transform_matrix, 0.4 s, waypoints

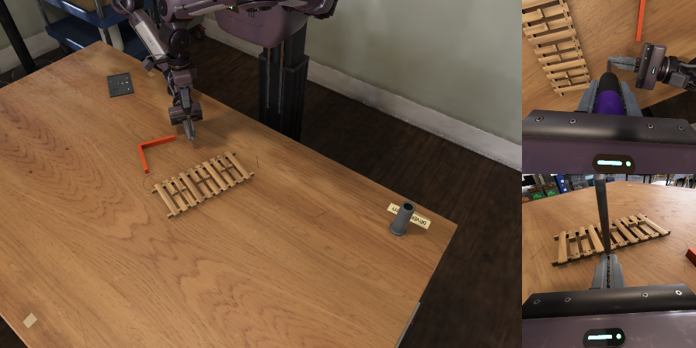R 362 -45 61, 55 79 -27, 82 -57 0, 2. L 370 -37 226, 0 0 -100, -57 -82 0, 31. Base. Camera 994 727 964, -53 -40 -75, -61 79 1
right matrix: 0.158 0.822 0.548 0.362 0.224 -0.570 0.791 -0.045 0.962 -0.002 -0.274 0.061; gripper: 0.002
left matrix: 0.823 -0.567 0.002 0.370 -0.567 -0.823 -0.003 -0.037 0.003 0.002 -1.000 0.226; gripper: 0.031
base: 0.000 0.000 0.000

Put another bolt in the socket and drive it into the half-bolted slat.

right matrix: 0.158 0.822 0.548 0.362 0.224 -0.570 0.791 -0.046 0.962 -0.002 -0.274 0.061; gripper: 0.000
left matrix: 0.823 -0.568 0.004 0.370 -0.568 -0.823 -0.006 -0.037 0.007 0.003 -1.000 0.224; gripper: 0.000
